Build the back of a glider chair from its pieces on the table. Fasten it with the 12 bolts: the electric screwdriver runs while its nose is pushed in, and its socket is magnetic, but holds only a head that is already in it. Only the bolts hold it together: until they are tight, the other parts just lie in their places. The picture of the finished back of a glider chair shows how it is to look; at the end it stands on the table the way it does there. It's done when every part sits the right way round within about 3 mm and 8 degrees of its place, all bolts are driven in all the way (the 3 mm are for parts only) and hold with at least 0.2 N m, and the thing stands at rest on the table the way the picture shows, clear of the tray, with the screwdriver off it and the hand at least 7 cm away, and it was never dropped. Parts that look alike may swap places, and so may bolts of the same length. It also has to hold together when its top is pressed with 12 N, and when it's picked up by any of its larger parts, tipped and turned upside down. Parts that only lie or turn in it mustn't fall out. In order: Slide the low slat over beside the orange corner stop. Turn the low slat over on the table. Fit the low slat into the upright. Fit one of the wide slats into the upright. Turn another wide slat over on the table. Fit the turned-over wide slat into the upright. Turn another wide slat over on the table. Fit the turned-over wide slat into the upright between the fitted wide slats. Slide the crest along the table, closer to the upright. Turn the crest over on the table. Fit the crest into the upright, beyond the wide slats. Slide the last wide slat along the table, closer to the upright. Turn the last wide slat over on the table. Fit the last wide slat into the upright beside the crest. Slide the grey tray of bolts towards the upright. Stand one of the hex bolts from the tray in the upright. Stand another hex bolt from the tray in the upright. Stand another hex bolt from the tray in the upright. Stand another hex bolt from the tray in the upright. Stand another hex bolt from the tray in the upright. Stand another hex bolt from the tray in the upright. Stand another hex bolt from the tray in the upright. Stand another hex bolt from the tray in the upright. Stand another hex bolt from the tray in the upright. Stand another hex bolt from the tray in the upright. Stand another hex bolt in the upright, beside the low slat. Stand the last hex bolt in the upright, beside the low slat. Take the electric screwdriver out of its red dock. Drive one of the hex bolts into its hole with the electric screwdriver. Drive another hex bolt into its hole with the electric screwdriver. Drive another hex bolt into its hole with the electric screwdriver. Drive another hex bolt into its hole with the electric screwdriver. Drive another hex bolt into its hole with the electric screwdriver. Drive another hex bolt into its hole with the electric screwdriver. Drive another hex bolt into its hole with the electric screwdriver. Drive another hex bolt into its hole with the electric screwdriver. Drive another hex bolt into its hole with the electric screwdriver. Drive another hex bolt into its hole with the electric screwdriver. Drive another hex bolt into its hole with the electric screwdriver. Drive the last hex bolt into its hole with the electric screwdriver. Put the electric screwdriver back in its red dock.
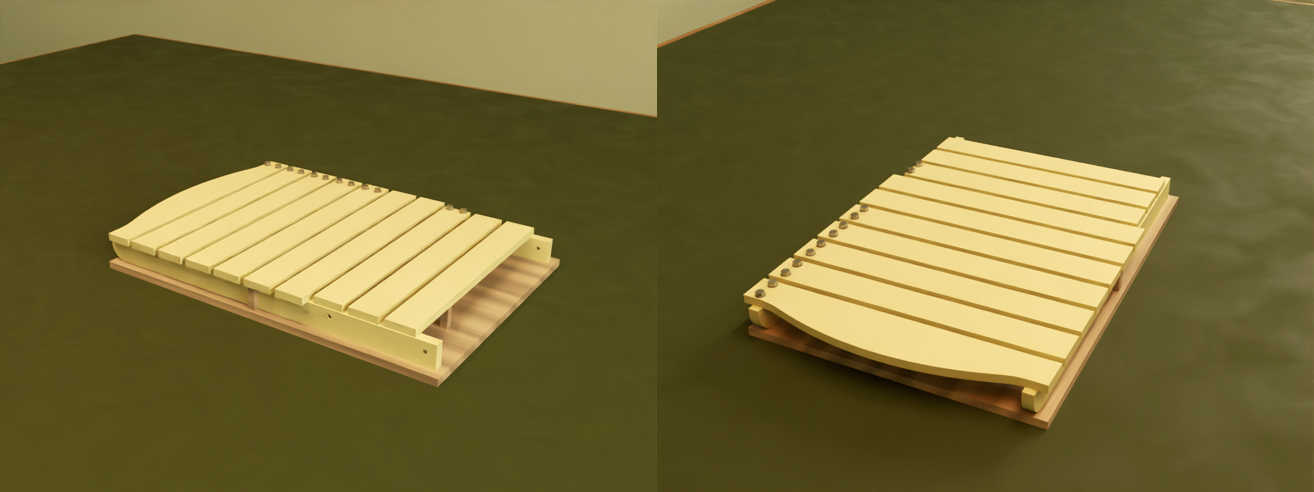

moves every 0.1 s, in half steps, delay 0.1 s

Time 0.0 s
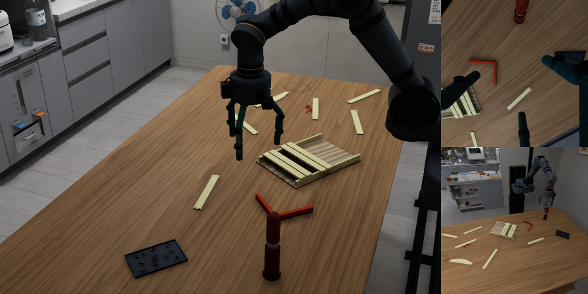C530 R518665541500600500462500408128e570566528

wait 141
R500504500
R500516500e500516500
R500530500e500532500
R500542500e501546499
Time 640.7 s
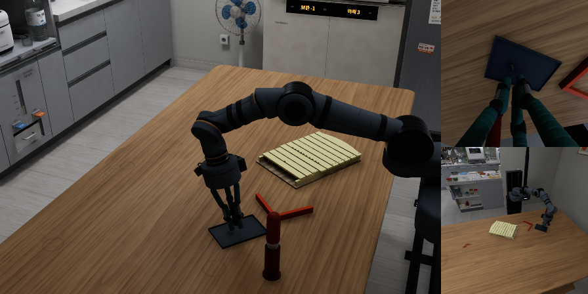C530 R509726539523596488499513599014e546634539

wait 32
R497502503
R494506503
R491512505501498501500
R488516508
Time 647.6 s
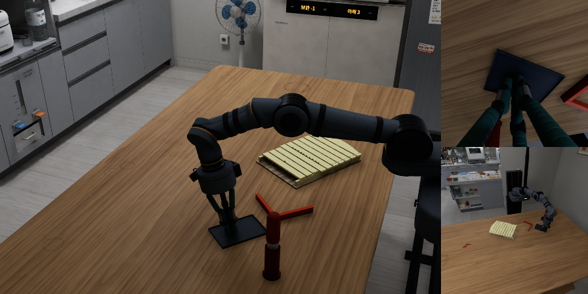C530 R506731542523597489496512599010e544643541

R516454529501504501500
R527452549503508503500
R538458560503512506500
R546470572503514506500
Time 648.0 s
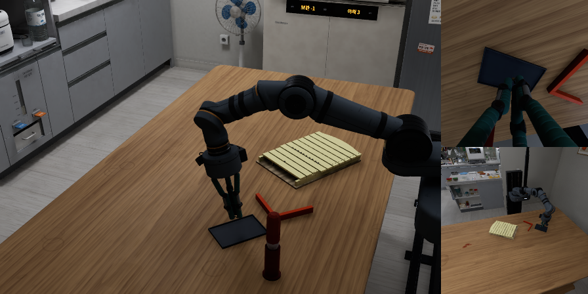C530 R510722549520597489500511599010e548632544

R552484581505514506500
R551494589505514506500
R551500589505516506500
R550502591505516506500
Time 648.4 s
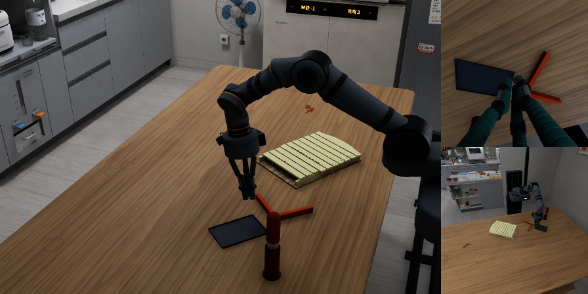C530 R521719567513599490511508599010e557619552

R550502588505514506500
R550502588507514504500
R551502586507516504500
R550502585507516504500
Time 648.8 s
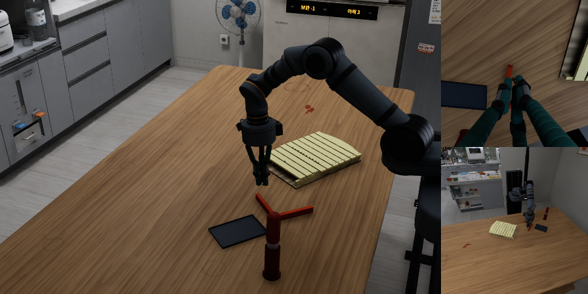C530 R532720586508599493522505597010e565614562

R551502586505514506500
R551504586507514504500
R551504586507516504500
R549506581507516504500
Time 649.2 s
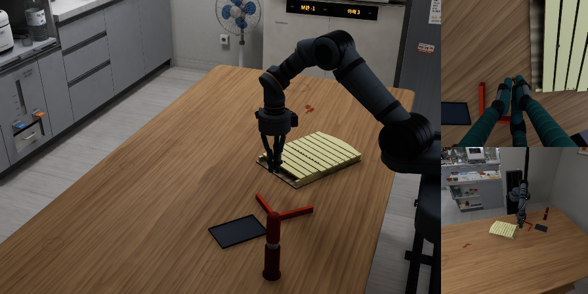C530 R543720605503600497533502594010e573612572

R547508576507514504500
R538508560506510503500
R526508545504506502500
R513506526504504502500
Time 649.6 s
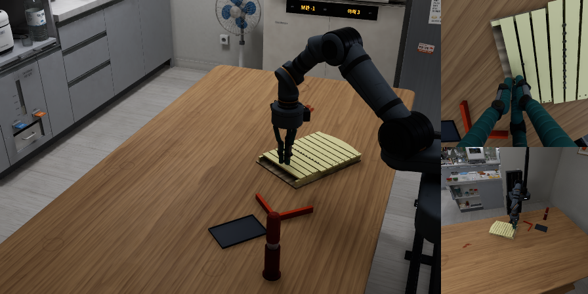C530 R552722620500600500541500591010e580612581

hold
hold
hold
hold
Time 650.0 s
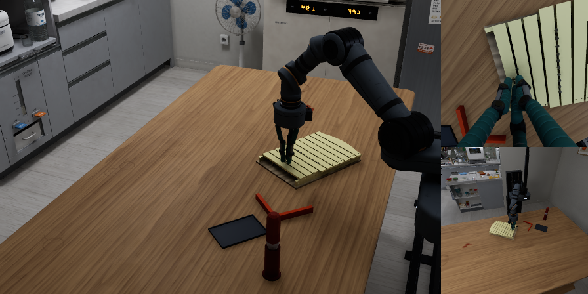C530 R553722622499600502543499590010e581613583

hold
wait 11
R503500500
R504502502
R507504504
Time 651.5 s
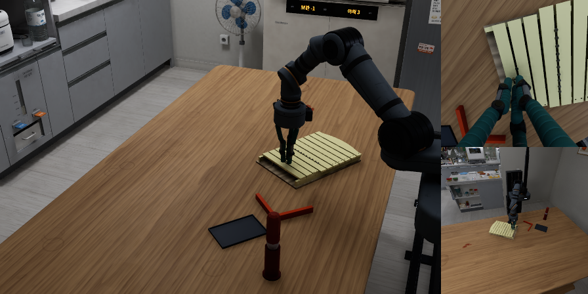C530 R553723622499600502542499591010e581613583

R508506506
R508508506
R507508504
R506508503
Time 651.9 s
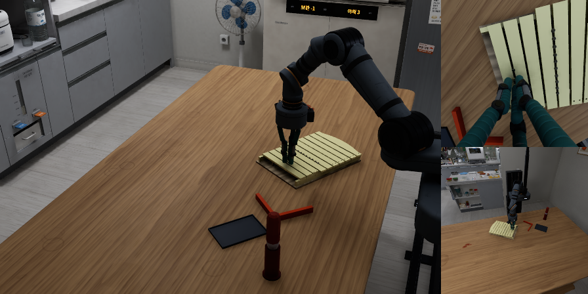C530 R555724623499600502542499591010e582613584

R503508500
R500506500
R499506499
hold
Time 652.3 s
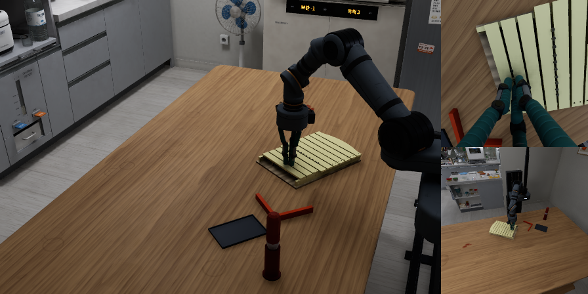C530 R555725623499600502543499590010e582614584

R499502499
R500502500
R500502500500500500504
hold
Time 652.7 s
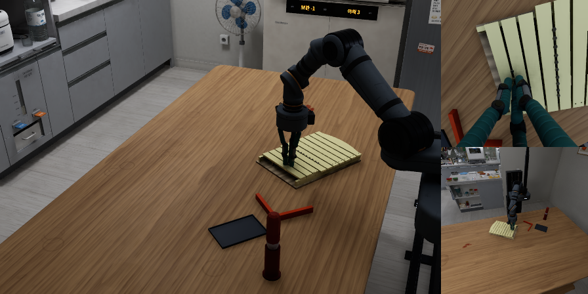C530 R555726623499600502542499591010e582614584

hold
hold
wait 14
R499498501
R500494503
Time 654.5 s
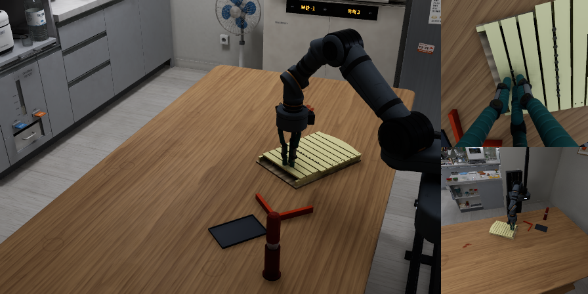C530 R555726623499600502543499591014e582614584

R501486501
R504478502
R510464502
R517450506499500499540
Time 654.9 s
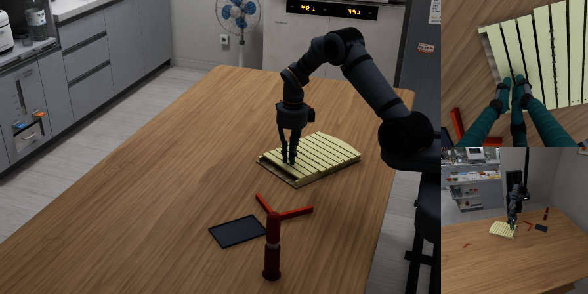C530 R555723624499600502543498590014e582613584

R524438511499500499540
R529434511497500500540
R532434508497500500540
R529436508499500499532
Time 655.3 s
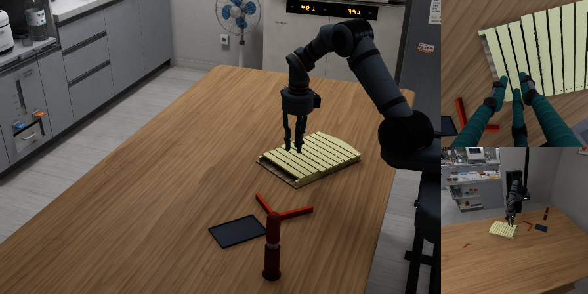C530 R560711625499600501543499590032e588606582

R525448506
R517464503497500497500
R510482502
hold
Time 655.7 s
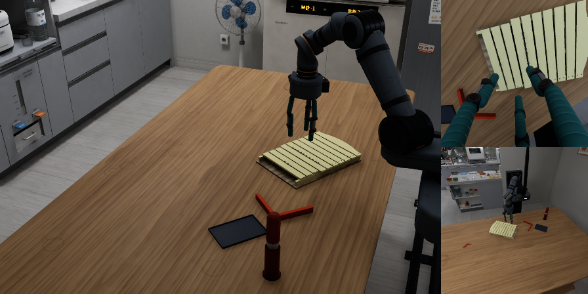C530 R566699627500600501543499590064e593600580

R500500500500500500500
hold
hold
hold
